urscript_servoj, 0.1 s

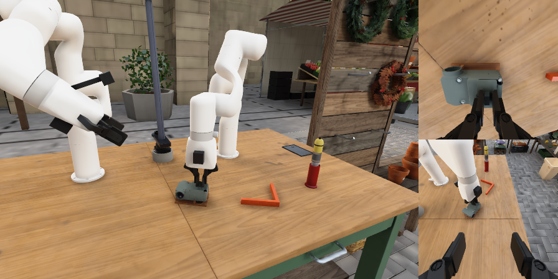R joints 13 -6 -21 121 49 80 -114, 489 -215 310, 0 78 -63, 100 0 0, 73. L joints -7 13 47 131 -14 41 -162, 404 39 88, 0 0 -100, 54 84 0, 14. Camera 1054 -230 480, -86 39 -33, 41 91 3
servoj([0.2251, -0.1114, -0.3655, 2.1165, 0.8626, 1.3880, -1.9912]) # right
rq_move(45) # right
servoj([-0.1230, 0.2260, 0.8280, 2.2933, -0.2520, 0.7103, -2.8197]) # left
rq_move(215) # left

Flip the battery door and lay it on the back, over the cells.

servoj([-0.1276, 0.2266, 0.8263, 2.2925, -0.2516, 0.7103, -2.8261]) # left
